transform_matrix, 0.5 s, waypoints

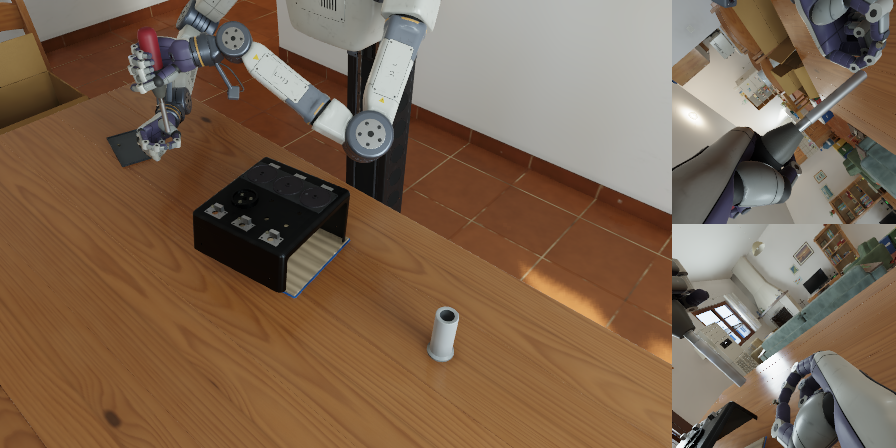R 546 -73 885, 20 97 -12, 98 -19 9, 0, tips 18 38 106, 21 51 108, 7 45 62, -10 43 56, -22 42 51. L 602 -62 1079, 100 0 -7, 1 99 17, 0, tips 37 -65 102, 20 -35 73, 6 -33 72, -8 -27 68, -21 -28 67. Base. Camera 1078 919 1611, -55 -50 -66, -67 74 0
right matrix: -0.066 0.977 0.201 0.546 0.139 -0.190 0.972 -0.073 0.988 0.092 -0.124 0.885; gripper: 0.000; thumb: 0.018 0.038 0.106; index: 0.021 0.051 0.108; middle: 0.007 0.045 0.062; ring: -0.010 0.043 0.056; little: -0.022 0.042 0.051
left matrix: -0.073 0.008 0.997 0.602 0.166 0.986 0.004 -0.062 -0.983 0.166 -0.074 1.079; gripper: 0.000; thumb: 0.037 -0.065 0.102; index: 0.020 -0.035 0.073; middle: 0.006 -0.033 0.072; ring: -0.008 -0.027 0.068; little: -0.021 -0.028 0.067
base: 0.000 0.000 0.000

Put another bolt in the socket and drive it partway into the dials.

right matrix: -0.008 1.000 0.008 0.543 -0.163 -0.009 0.987 -0.060 0.987 0.007 0.163 0.915; thumb: 0.018 0.043 0.103; index: 0.020 0.047 0.105; little: -0.022 0.042 0.052
left matrix: -0.080 0.010 0.997 0.601 0.166 0.986 0.003 -0.062 -0.983 0.165 -0.081 1.079; thumb: 0.033 -0.074 0.097; index: 0.022 -0.042 0.052; middle: 0.005 -0.046 0.058; ring: -0.011 -0.043 0.053; little: -0.022 -0.041 0.045
